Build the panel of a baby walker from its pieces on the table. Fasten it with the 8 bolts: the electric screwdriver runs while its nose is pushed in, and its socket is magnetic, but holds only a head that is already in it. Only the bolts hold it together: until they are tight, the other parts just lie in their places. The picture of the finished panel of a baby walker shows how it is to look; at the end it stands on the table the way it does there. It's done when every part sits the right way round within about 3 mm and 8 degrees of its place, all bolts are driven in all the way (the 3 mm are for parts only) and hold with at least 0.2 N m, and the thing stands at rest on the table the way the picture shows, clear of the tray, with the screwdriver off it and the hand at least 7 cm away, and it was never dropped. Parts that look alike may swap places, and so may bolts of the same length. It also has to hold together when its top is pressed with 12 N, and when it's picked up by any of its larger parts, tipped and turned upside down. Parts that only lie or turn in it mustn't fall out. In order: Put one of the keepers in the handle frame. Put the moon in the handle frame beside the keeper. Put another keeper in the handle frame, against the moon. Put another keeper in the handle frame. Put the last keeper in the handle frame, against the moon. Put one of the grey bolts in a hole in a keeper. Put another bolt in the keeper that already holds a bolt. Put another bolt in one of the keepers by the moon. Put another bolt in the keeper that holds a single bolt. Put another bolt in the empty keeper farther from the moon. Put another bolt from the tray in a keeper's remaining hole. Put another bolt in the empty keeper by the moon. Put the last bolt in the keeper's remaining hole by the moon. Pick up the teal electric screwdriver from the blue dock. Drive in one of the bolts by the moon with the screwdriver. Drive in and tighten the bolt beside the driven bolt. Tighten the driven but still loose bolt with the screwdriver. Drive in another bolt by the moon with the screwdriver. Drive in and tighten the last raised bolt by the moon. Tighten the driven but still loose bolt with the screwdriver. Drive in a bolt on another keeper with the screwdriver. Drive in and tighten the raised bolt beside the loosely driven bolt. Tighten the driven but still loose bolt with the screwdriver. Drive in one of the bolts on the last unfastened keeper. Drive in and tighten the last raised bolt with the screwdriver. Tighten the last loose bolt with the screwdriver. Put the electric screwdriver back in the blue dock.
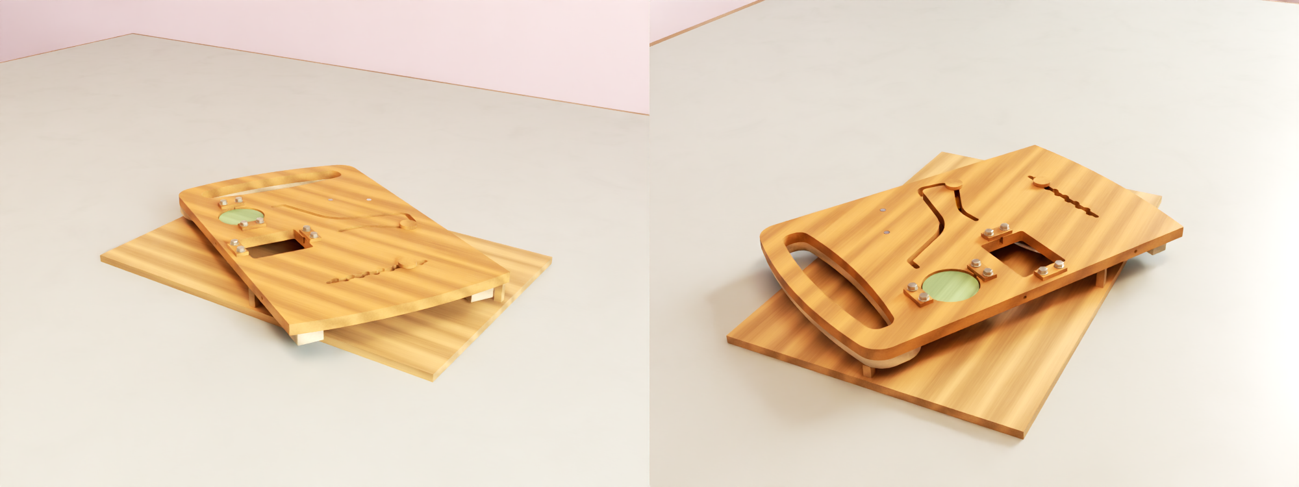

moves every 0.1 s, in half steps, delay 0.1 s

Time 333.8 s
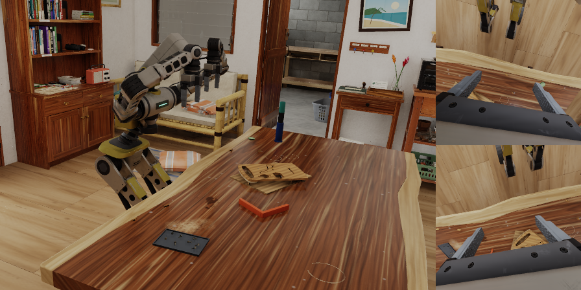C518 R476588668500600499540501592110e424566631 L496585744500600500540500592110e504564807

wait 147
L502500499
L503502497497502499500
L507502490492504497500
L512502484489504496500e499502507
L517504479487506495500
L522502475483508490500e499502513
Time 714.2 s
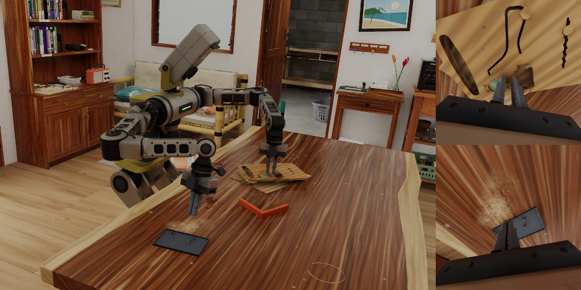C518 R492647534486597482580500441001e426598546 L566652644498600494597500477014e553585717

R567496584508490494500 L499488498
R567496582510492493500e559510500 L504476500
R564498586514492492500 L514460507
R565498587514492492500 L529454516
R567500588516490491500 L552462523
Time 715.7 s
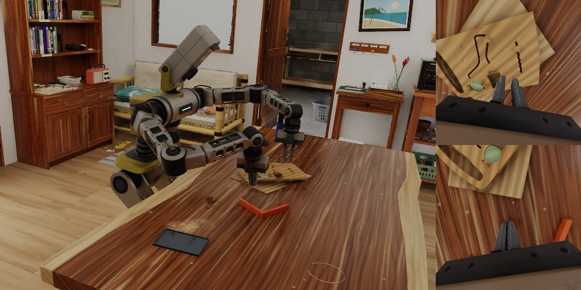C518 R545648603512594531593500462001e472612558 L584641652498600494597500477014e553582721

R566500587533492486500
R566500585536492487500
R568500581536492487500
R569502583537492486500
R567500588540492487500
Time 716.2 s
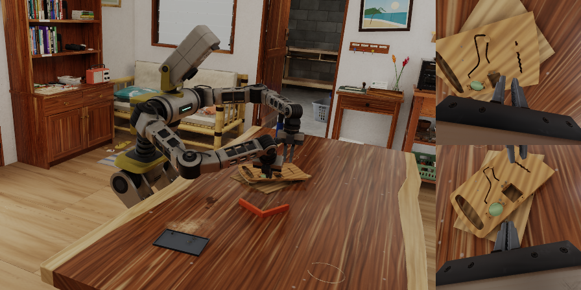C518 R563648627519577560595500470001e484619570 L584641652499600494597500477014e553582721

R565498587540494487500
R561496580540494487500
R556498567536494488500
R547500552531494491500
R530500533519498494500
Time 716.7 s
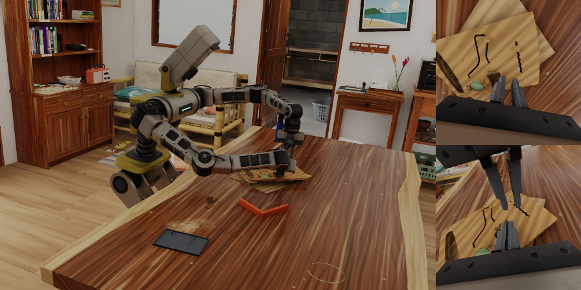C518 R579648648520549585597500477001e496624590 L584641652499600494597500477014e553582721

R514500518510500498500
hold
R503500501502500499500
hold
hold
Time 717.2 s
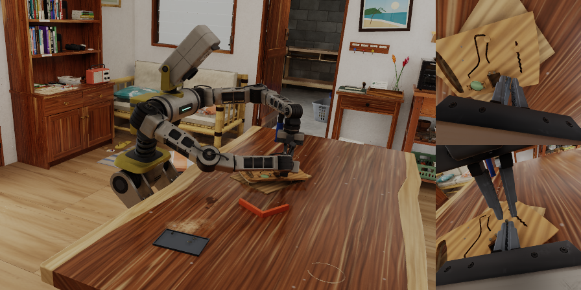C518 R582648652520542588598500478001e499623597 L584641652498600494597500477014e553582721

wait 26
L498506501
L497510503
L497512503
L498512501
L498510501
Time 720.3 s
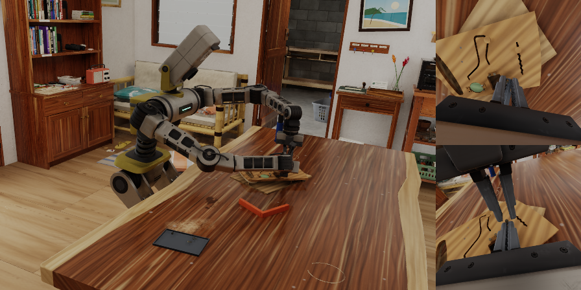C518 R582648652520542588598500478001e499623597 L583643653498600494597500477014e553583722

L498506501
L500504500
hold
L500500500
L500500500500500500486
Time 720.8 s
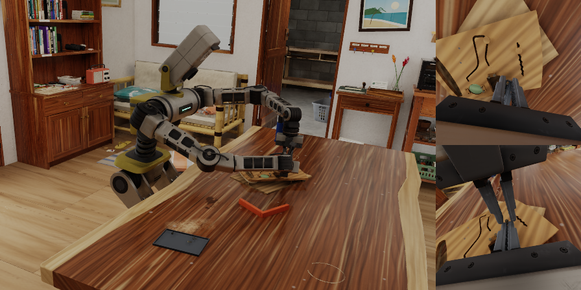C518 R582648652520542588598500478001e499623597 L583644653498600494597500477014e553584722

hold
hold
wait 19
R498500501500498500514
R498500501500498500507
hold
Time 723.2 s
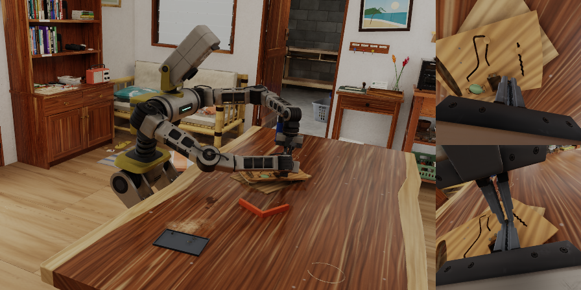C518 R582648651520542588598500478001e500623598 L583644653498600494597500477006e553584722

hold
hold
hold
hold
hold
R499498492500502500500 L498496496
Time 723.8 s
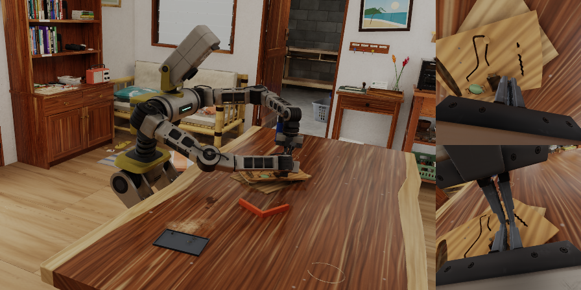C518 R582648652519542589598500479007e500623598 L583644653499600494597500477006e553584722

R496496480 L494494492
R493494464495510502500 L488492477
R486492449488524503500 L482494460
R479492437485534505500 L477496447
R473494433481544511500 L474502446
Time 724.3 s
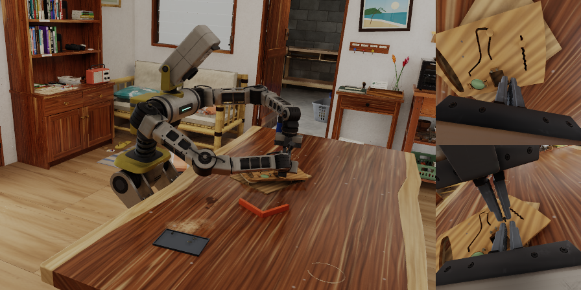C518 R581646644527546584595500470007e494626589 L581643648498600494597500477006e553583718

R468494433478554514500 L476506450
R459496433477562517500e433492427 L478506455
R451498428478566520500 L484506470
R446500421480572524500e450486452 L492506486
R444502418484576529500 L496506495
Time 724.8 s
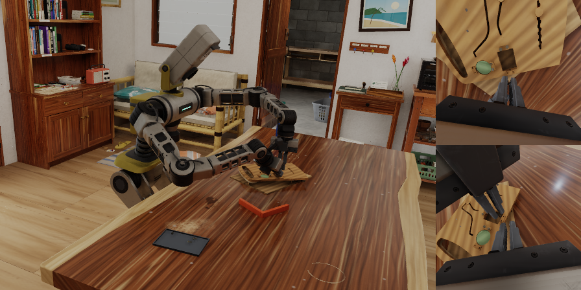C518 R571645625556566550568499426007e477625568 L575644636498600494597500477006e552584707

R441502416488578532500
R440502413491580534500
R439502411496582535500
R440500413500582535500
R441496416505580535500
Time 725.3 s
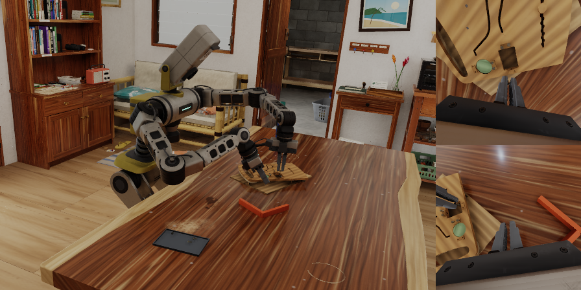C518 R557645604555583505509500400007e471621561 L574645635498600494597500477006e551584707

R439498415510580533500
R437500416515580528500e485470480
R436500414518580525500e472448466
R438498414519580522500e465442465
R439498415521580519500e456458469
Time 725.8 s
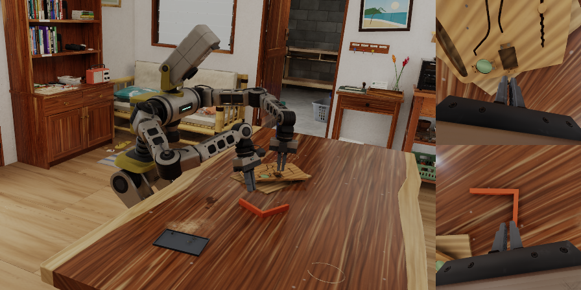C518 R541645581524595482438501421007e467613556 L574645635498600494597500477006e551584707

R438496418523580514500
R438498418524580509500
R439498415524580505500
R441502415522580501500
R440504413522580499500
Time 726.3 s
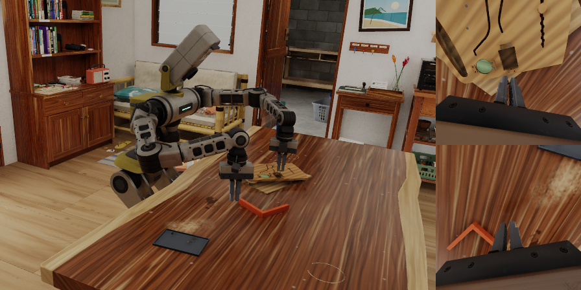C518 R523644556501600497400501493007e453607549 L574645635498600494597500477006e551584707

R438506414520580496500
R438506414516578493500
R437506416514578492500
R440506417511578491500
R442510418509578490500
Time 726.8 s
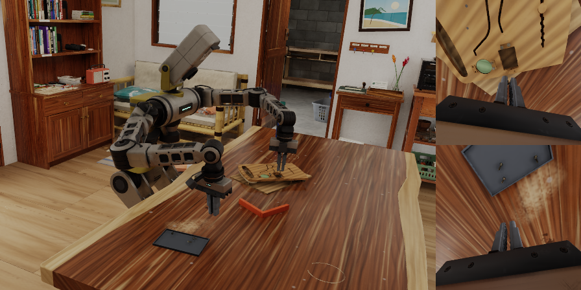C518 R506646532510599512422500563007e433604546 L574645635498600494597500477006e551584707

R447518425507576490500
R460532443503566492500
R474544466500552496500
R486538484499532498500
R493524494500514500500
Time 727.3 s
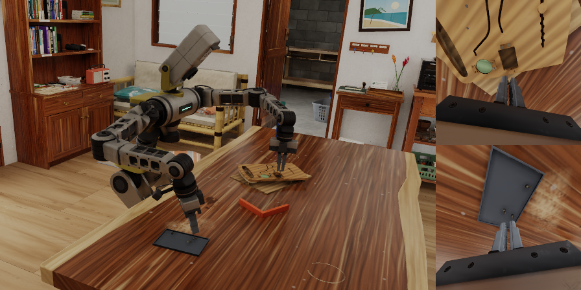C518 R494652516523597506471501596007e418599548 L574645635498600494597500477006e551584707

R498512501
R500506500500500500500
hold
hold
hold
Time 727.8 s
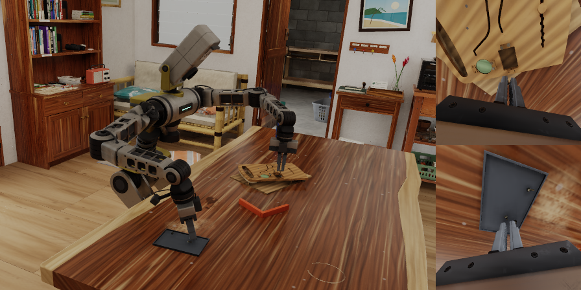C518 R493656514525597504481501598007e417599548 L574645635498600494597500477006e551584707

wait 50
L501502502
R502506499 L504512509
R504512498 L506520515
R504516498 L504520509
R501512497 L501516502
R501510497 L498514501
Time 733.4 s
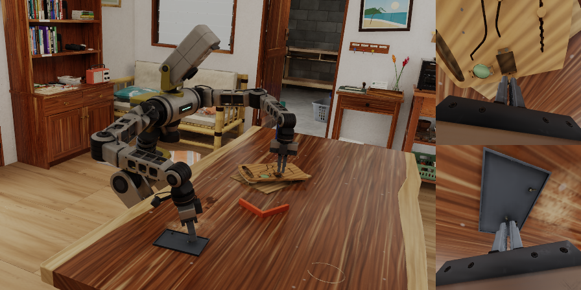C518 R493658514524597504481501598007e418600548 L575648637498600494597500478006e552586708

R502508499 L498512501
R502506499 L500508500
R500504500 L500504500
R500504500 L500502500
L500502500
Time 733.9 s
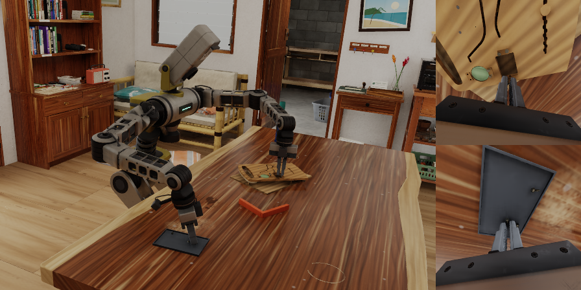C518 R494660514525597504481501598007e418600548 L575651637498600494597500477006e552587708

L499502498
L499502498
L502502499
hold
L503502501
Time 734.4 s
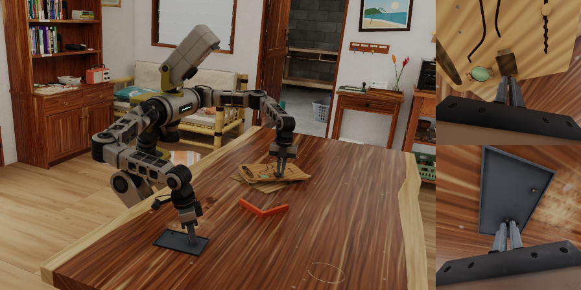C518 R494660514525597504481501598007e418600548 L575651637498600494597500477006e552587708

L501504502
hold
L498504501
L498500496
L500498496
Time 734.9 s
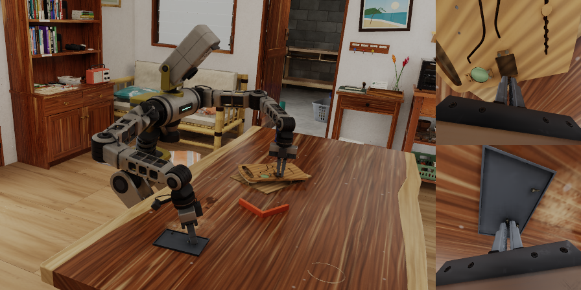C518 R494660514525597504481501598007e418600548 L575651637498600494597500477006e552587709

hold
L502500499
L500500500
hold
hold
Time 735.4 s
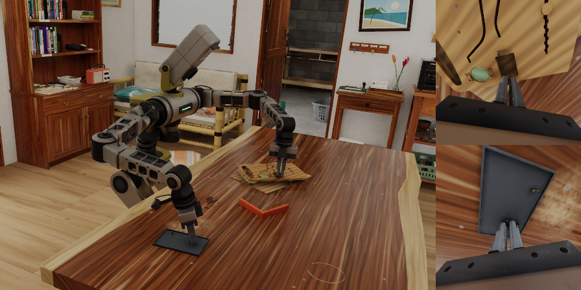C518 R494660514525597504481501598007e418600548 L575651637498600494597500477006e552587708

hold
hold
hold
hold
L500502500
hold
hold
L500500500
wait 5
L500500500
hold
hold
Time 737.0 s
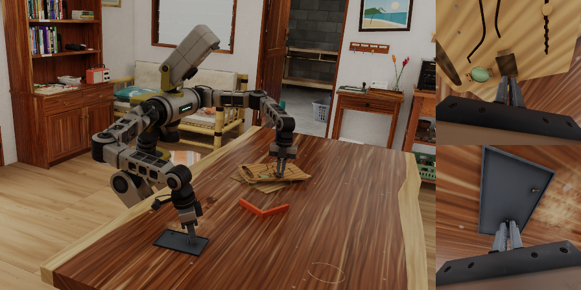C518 R494660514525597504481501598007e418600548 L575651637498600494597500477006e552587708

hold
hold
hold
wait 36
R500504500500500500492 L500502500500500500507
hold
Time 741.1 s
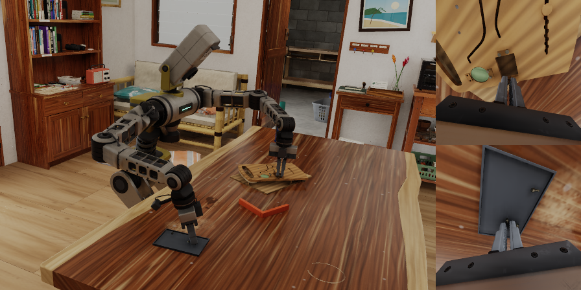C518 R494660514525597504481501598007e418600548 L575651637498600494597500477006e552587708

L500504500
L502504499
L501504497
hold
R500498500 L499502498
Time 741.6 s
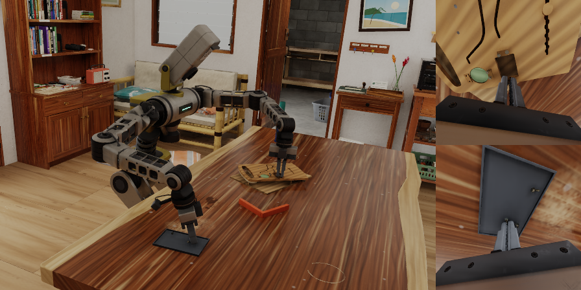C518 R494660514525597504481501598001e418600548 L575652637498600494597500477007e552588708

R499486503 L501504497
R504464509500492500500
R513442520500476500500
R528440540501458502500 L499502498500500500514
R542456565499438503500 L499502498500500500508
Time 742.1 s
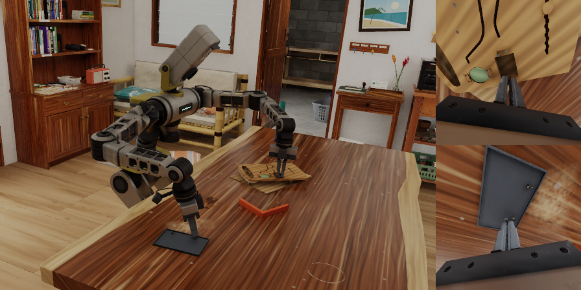C518 R494655515524597505477501597001e418599547 L575652637499600494597500477006e552588708

R550476583497424503500
R557488591497420503500
R560496592496420506500
R556502589492420506500
R556502587489422505500 L501494502
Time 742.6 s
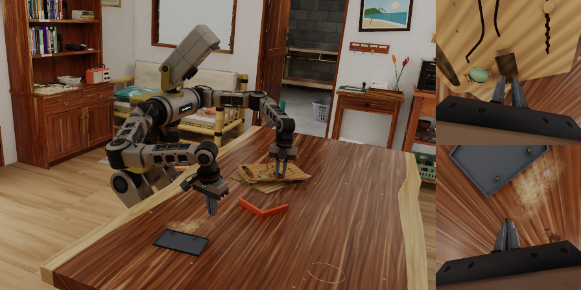C518 R508646537512598516419500559001e433605546 L575652637499600494597500477014e552588708

R555500585488422503500 L503482501
R558502586486420502500 L508466509
R560504587485420500500e580502517 L518448527
R563502588481422497500e578488518 L529448546
R564498586480422494500 L537468560498500501500
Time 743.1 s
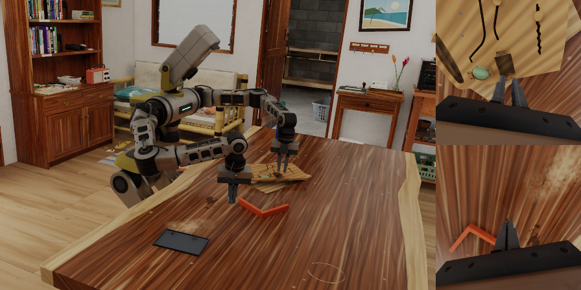C518 R524647561499600508401500488001e455609550 L577645639499600494597500477014e552585710

R561498585480420489500 L535486555
R559500585481420487500 L524496540
R558502588481422482500 L511500521
R558504592484422479500 L504502509
R560502592486420473500
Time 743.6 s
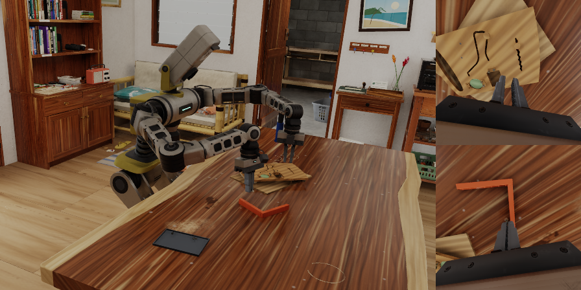C518 R540647585510599491435499424001e472608557 L584641651498600493597500478014e553583720

R564502590489420470500
R565502587494422467500
R562502586500420465500
R559502585505420461500
R558504586509422461500
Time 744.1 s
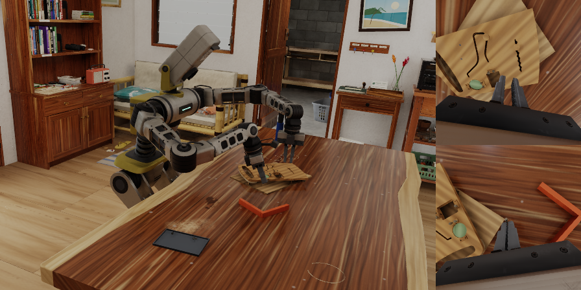C518 R557647609541591502505499400001e480611563 L584641652498600493597500477014e553583720

R556504587516422462500
R552502584521424464500
R549500577527428466500
R549498572529434472500
R549498568531440476500
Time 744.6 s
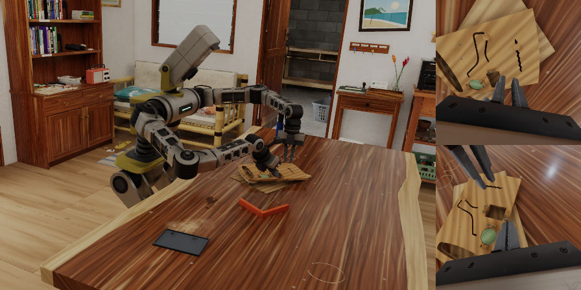C518 R570648631551574544565499424001e482619568 L584641651498600493597500477014e553583720

R544498559529448481500
R535498550527456486500
R530500544524462490500
R523500533518470490500
R513502520510480493500
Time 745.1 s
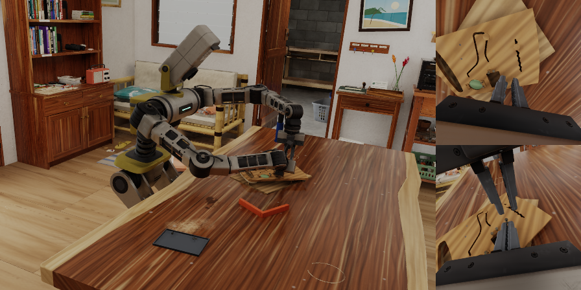C518 R580648647529549582594501466001e495624589 L584641651498600493597500477014e553583720

R506502508505490498500
hold
hold
hold
hold
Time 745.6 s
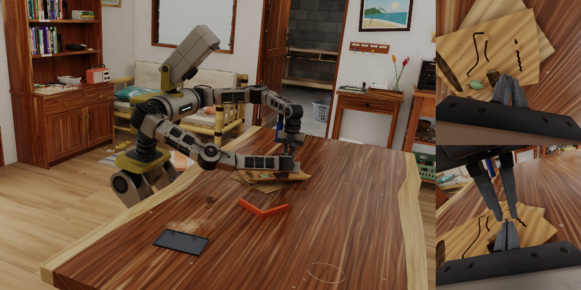C518 R583648651520542589598500478001e500621597 L584641651498600493597500477014e553583720

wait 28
L501502502
L500508504
L498512505
L496512506
L499508507
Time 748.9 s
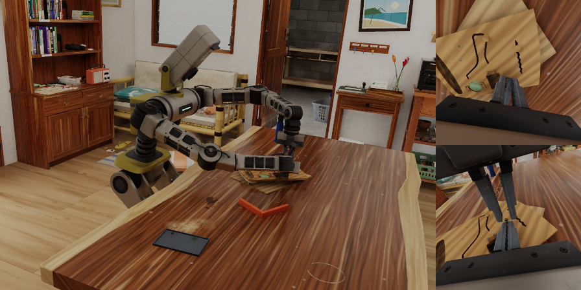C518 R583648651520542589598500478001e500621597 L584643652498600493597500477014e553584721

L500506504
hold
L498502501
L500502500500500500486
hold
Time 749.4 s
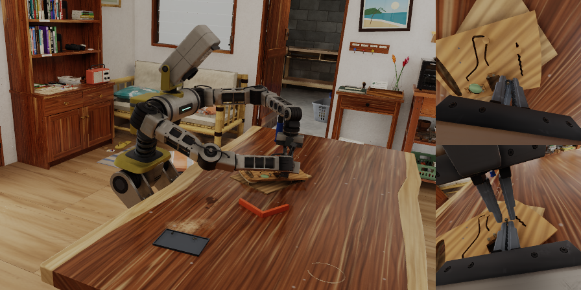C518 R583648651520542589598500478001e500621597 L584644653498600493597500477012e553584722

L500500500
hold
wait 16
R500500500500500500514
R500500500500500500510
hold
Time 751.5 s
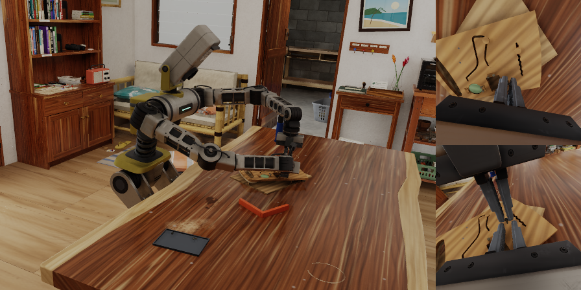C518 R583648651520542589598500478015e500621597 L584644653498600493597500477006e553584722

hold
R498500496 L499498498500502500500
R495498485 L497496493500506500500
R491496469496504502500 L495492483500516500500
R482492449488516503500 L489494465500532500500
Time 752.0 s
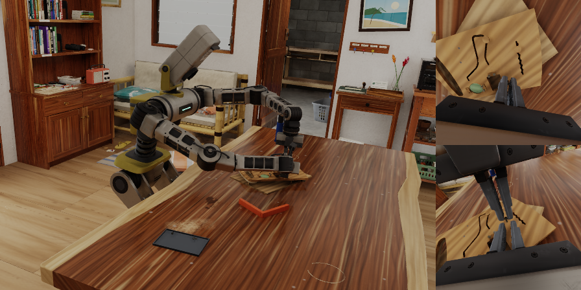C518 R582648649520542588598500478011e500621596 L583644652498600493597500474006e553584721

R476492434483526505500 L484498453500546500500
R464492428478534510500 L479504448500550500500
R457494432473542514500e431492408 L479506452499550498500
R446496432472548517500 L481506458499542498500
R437498427472552521500 L489506470500528500500
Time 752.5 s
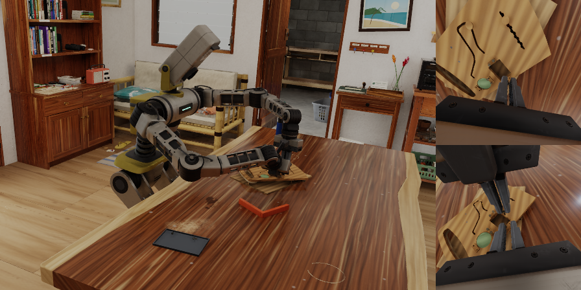C518 R575646633538559572588500453011e485622574 L579644641496600494580500440006e552585710

R431500423474556525500 L495508485500514500500
R430498426475558528500 L498504495
R429498428479558531500 L499500498500502500500
R428498427481558532500 L500500500
R428500425484558533500
